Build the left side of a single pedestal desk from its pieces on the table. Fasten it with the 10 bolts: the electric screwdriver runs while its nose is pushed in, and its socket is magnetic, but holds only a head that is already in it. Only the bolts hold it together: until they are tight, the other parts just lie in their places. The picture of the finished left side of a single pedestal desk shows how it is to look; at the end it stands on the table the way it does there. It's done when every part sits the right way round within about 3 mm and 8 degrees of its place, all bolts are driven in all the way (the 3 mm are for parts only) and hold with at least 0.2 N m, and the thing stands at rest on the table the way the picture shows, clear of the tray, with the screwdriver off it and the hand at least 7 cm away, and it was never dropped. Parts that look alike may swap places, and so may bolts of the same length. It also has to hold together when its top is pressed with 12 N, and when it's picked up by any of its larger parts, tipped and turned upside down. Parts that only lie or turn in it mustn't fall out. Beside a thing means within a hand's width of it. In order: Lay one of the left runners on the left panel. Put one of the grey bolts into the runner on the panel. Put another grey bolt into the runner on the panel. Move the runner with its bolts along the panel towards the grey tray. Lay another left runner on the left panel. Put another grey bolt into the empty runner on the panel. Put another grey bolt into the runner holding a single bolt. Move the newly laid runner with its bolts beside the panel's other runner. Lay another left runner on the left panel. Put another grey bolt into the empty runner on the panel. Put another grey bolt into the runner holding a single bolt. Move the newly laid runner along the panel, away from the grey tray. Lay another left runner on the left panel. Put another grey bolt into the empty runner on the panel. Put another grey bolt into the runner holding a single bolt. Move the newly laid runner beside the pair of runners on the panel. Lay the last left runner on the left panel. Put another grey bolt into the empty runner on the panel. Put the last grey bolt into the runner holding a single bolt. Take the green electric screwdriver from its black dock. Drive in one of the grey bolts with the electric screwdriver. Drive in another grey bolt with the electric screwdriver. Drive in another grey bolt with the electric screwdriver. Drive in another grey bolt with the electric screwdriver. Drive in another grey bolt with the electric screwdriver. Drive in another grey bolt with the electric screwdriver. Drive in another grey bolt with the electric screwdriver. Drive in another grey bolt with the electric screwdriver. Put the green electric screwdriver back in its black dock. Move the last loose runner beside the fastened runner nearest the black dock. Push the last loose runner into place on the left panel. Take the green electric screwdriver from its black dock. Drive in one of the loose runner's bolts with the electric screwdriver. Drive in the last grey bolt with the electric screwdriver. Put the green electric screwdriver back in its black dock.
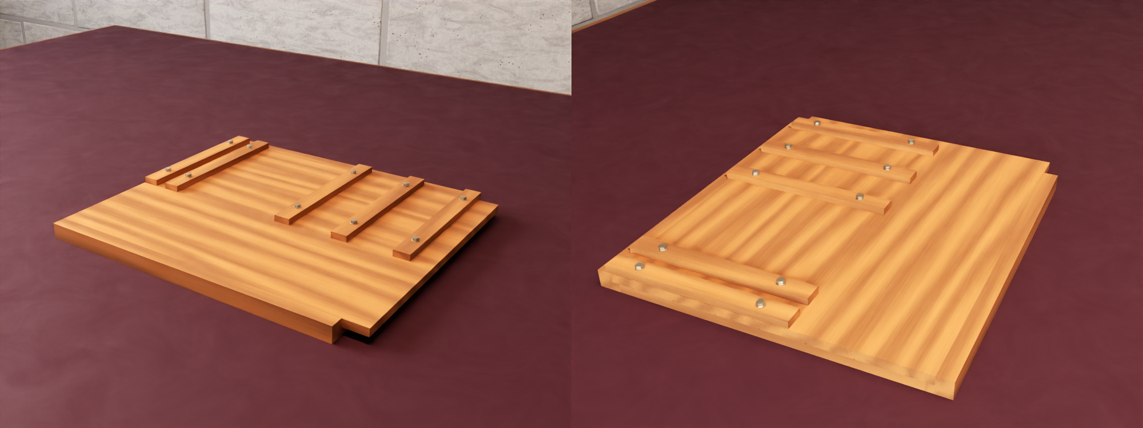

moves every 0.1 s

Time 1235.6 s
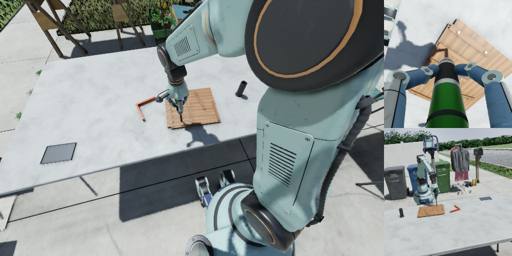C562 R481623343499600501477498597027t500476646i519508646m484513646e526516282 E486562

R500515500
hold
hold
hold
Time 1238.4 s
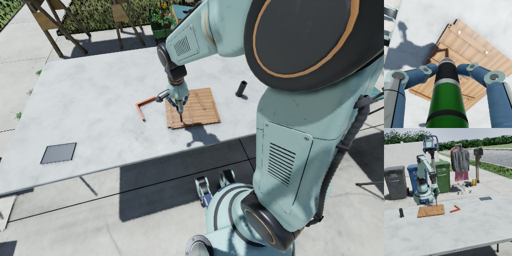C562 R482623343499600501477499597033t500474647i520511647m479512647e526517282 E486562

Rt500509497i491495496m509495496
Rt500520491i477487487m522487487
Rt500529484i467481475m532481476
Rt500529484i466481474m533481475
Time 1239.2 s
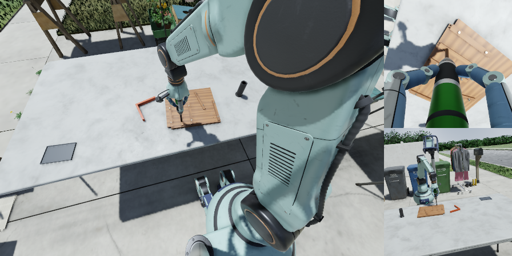C562 R482623343499600501477499597028t500477646i518511646m482511646e527517282 E486562

hold
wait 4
R500514499
R500511500
R499507501
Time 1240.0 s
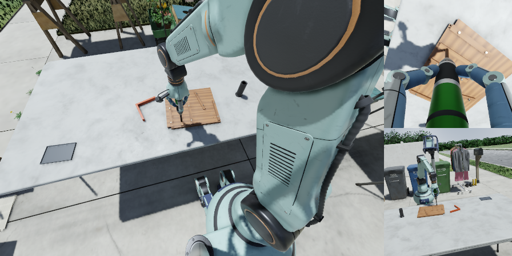C562 R482623342499600500477499597028t500477646i518511646m482511646e527517282 E486562

R498502501500500498500
R494499499501500495500
R488499498502500491500
R484501497503500489500
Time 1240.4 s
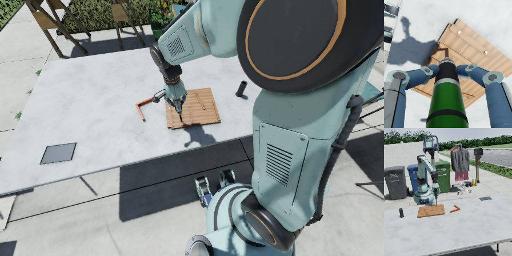C562 R479622342506600501477500597028t500477646i518511646m482511646e524518282 E486562

R482503496503500487500
R481504496503500487500
R482505496503500487500
R483505496503500487500
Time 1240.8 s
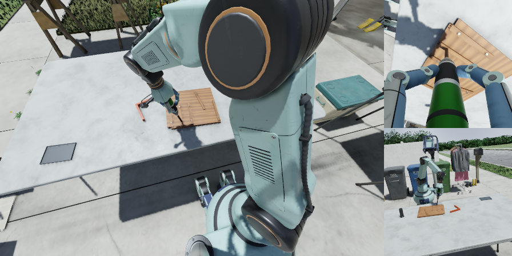C562 R472623340525597505477501597028t500477646i518511646m481511646e514523285 E486562

R483506496503500488500
R487503497503500490500
R493497498502500494500
R498492500500500501500
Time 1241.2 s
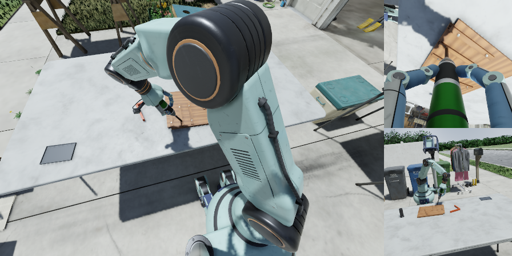C562 R468624339539592509477500597028t500477646i518511646m481511646e506528286 E486562

R501489501499500507500
R503486501497500514500i468480475
R505484502495500521500
R506483503495500523500
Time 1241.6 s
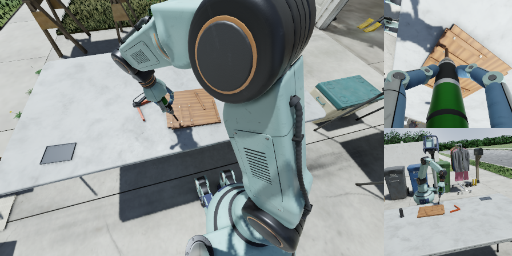C562 R468619340520598505477500597028t500477646i518511646m482511646e515522284 E486562

R505486502496500519500
R502490502497500513500
R500495501498500506500
hold
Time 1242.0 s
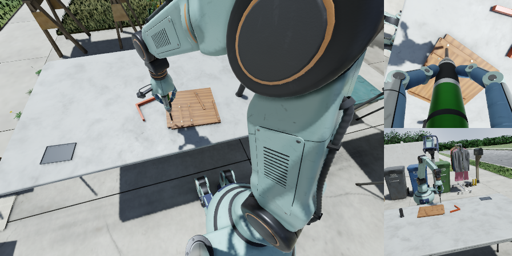C562 R468615340500600500477500597028t500477646i518511646m482511646e522518281 E486562

hold
hold
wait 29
R499502500
R498506500
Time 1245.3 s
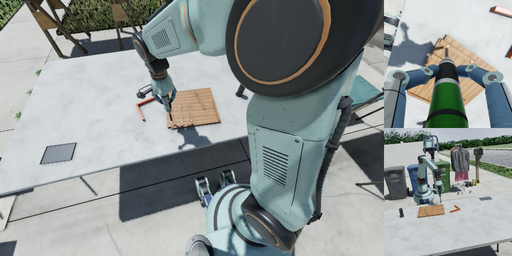C562 R468616340500600500477500597028t500477646i518511646m482511646e522518282 E486562

R497508499
R496508499
R497506500
R499504500
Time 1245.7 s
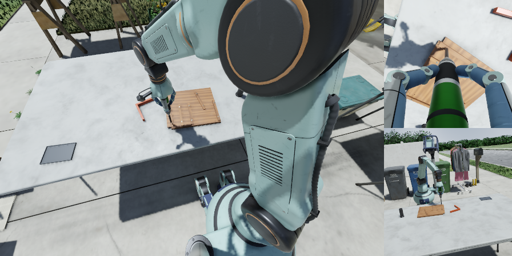C562 R467620340500600500477500597028t500477646i518511646m482511646e521519283 E486562

R500503500
R501503500
R501503500
R501503500
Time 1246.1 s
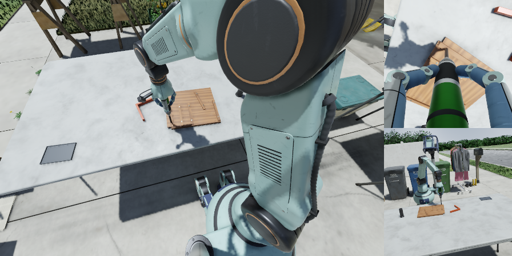C562 R467621340500600500477500597028t500477646i518511646m481511646e520519283 E486562

R500504500
R500505500
R501505500
R501506500
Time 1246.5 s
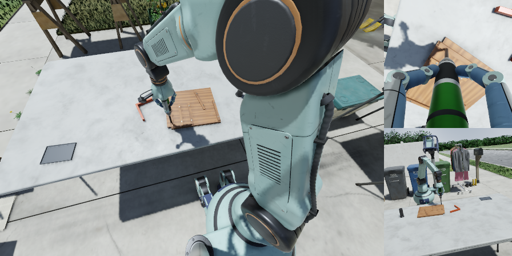C562 R467622340500600500477500597028t500477646i518511646m482511646e520520284 E486562

hold
R500506499
hold
R500507500
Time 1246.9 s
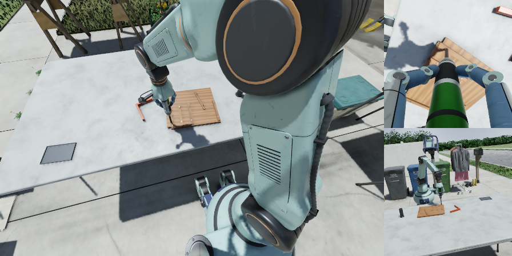C562 R467622340500600500477500597028t500477646i518511646m482511646e520520284 E486562

R500508500
hold
R500509500
hold
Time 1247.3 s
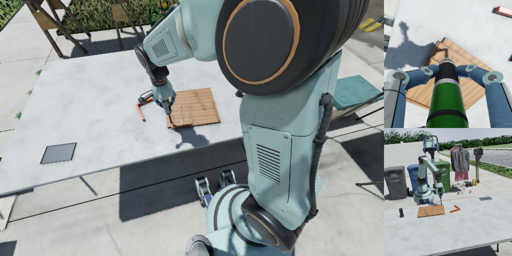C562 R467623341500600500477500597028t500477646i518511646m482511646e520520284 E486562

R500510500
R500511500
hold
R501512500
